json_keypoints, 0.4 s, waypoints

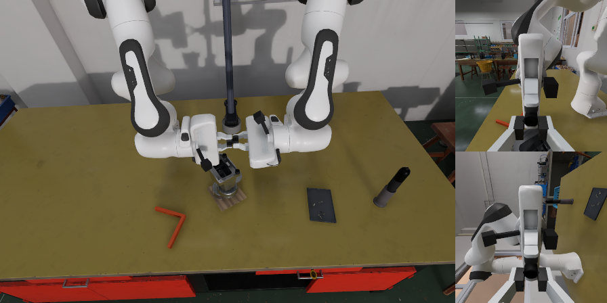R 429 -15 334, 0 100 -1, 0 -1 -100, 15. L 429 12 334, 0 -100 0, -100 0 0, 16. Camera 969 -6 884, -67 -2 -74, 2 100 -4
{"right": {"points": [428.6, -135.2, 335.0, 428.9, -15.1, 352.0, 428.8, -15.3, 316.5]}, "left": {"points": [429.6, 131.7, 334.3, 411.1, 11.8, 334.1, 447.4, 11.7, 334.1]}}

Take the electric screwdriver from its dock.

{"right": {"points": [428.7, -135.2, 335.0, 428.9, -15.2, 344.3, 428.9, -15.3, 324.3]}, "left": {"points": [430.4, 133.9, 334.3, 406.6, 13.9, 334.0, 453.5, 13.8, 334.0]}}
